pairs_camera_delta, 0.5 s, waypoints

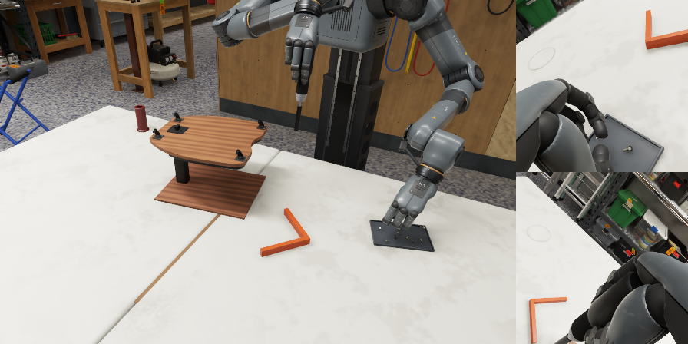R 108 -231 868, -5 87 50, -32 46 -83, 19, tips 16 27 123, 25 64 125, 6 60 124, -14 43 56. L 347 126 935, -14 73 66, 59 -47 65, 0, tips 17 -35 107, 25 -58 109, 6 -44 75, -13 -40 67. Base. Camera 1406, 2 -84 -54

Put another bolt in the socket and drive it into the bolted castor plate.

R: position x=+1 y=-1 z=+1 rotation rx=+0.1 ry=+0.2 rz=+0.0 grip=-14 thumb thumb_x=+6 thumb_y=+37 thumb_z=-15 index index_x=-2 index_y=-22 index_z=-9 middle middle_x=+0 middle_y=-14 middle_z=-6 ring ring_x=+0 ring_y=+0 ring_z=+0 | L: position x=-2 y=+10 z=+6 rotation rx=+0.9 ry=+0.3 rz=+1.5 thumb thumb_x=+0 thumb_y=+0 thumb_z=+0 index index_x=+0 index_y=+1 index_z=+0 middle middle_x=+0 middle_y=+0 middle_z=+0 ring ring_x=+0 ring_y=+0 ring_z=+0 | base forward=+0 left=+0 turn_left=+0.0
